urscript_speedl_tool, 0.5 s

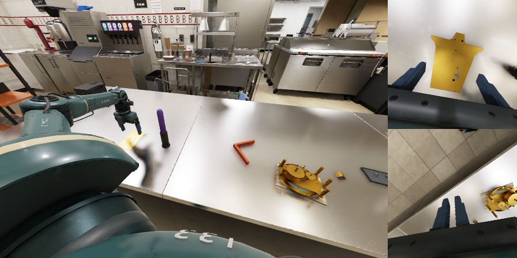R 521 262 27, 0 100 0, -79 0 61, 11. L -362 466 584, -1 100 0, 96 0 -29, 102. Base. Head 38 38. Camera 527, 0 62 79, 100 0 0

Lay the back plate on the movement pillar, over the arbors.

speedl(in_tool([0.000, 0.000, 0.000, 0.00, 0.00, 0.00]), a=5) # right
rq_move(229) # right
speedl(in_tool([0.005, 0.002, 0.023, 0.00, 0.00, 0.02]), a=5) # left
rq_move(19) # left
set_base([0.000, 0.000, 0.000])
set_head([0.00, 0.00])
